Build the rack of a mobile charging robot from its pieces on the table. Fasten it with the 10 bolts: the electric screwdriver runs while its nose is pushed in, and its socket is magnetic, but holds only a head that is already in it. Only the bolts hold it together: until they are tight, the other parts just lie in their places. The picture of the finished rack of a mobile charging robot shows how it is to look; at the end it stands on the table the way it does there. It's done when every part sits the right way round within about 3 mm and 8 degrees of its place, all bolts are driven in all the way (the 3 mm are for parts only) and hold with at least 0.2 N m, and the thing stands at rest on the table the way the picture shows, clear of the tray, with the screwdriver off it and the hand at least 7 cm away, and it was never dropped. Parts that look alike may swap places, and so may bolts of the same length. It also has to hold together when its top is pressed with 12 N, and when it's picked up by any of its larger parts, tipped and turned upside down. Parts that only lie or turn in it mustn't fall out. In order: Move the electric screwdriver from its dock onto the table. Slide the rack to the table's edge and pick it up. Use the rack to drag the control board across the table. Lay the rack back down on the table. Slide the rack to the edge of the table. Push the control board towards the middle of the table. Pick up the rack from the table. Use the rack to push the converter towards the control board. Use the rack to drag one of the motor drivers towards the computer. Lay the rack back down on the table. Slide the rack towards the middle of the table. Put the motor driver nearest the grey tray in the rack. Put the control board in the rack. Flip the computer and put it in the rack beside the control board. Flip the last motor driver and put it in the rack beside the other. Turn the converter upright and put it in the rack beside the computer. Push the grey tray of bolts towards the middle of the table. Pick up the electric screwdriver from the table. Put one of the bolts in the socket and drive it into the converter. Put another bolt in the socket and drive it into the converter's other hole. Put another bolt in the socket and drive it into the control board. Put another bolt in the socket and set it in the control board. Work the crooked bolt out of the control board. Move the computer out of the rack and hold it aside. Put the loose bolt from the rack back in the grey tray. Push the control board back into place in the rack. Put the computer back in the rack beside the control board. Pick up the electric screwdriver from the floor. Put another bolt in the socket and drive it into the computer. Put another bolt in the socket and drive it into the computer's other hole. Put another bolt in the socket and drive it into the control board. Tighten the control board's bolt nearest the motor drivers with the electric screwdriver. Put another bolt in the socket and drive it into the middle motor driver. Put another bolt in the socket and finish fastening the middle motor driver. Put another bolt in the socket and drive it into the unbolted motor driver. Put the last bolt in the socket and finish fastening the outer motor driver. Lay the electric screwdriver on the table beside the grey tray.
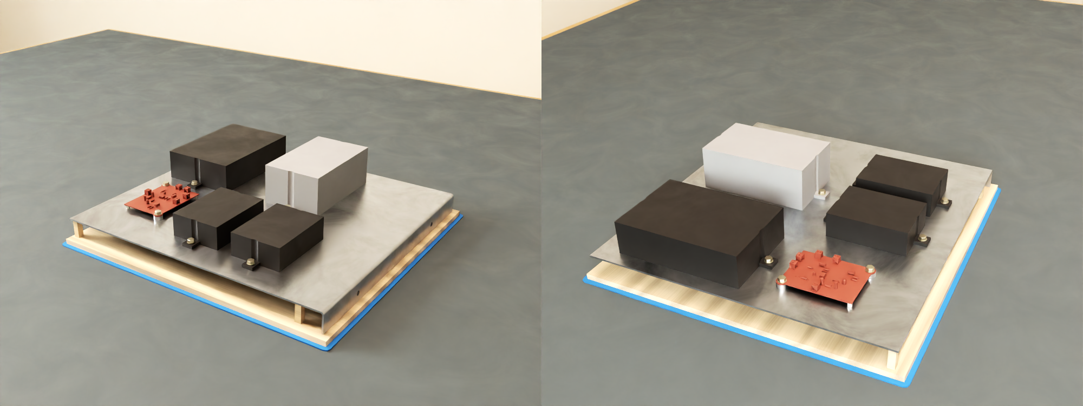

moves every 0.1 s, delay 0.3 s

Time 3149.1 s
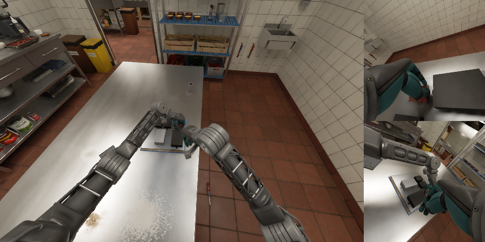C552 R508630316498600499455500590000t514565613i520539620m505538618r490543555e576625240 L497672367504599487406499466003t516466624i516440624m506457570r490459562e434623288 E519552

hold
hold
hold
hold
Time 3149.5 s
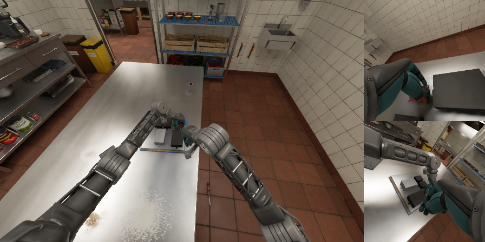C552 R508630316498600499455500590000t514565613i520539620m505538618r490543555e576625240 L497672367504599487406499466003t516466624i516440624m506457570r490459562e434623288 E519552

hold
hold
hold
hold
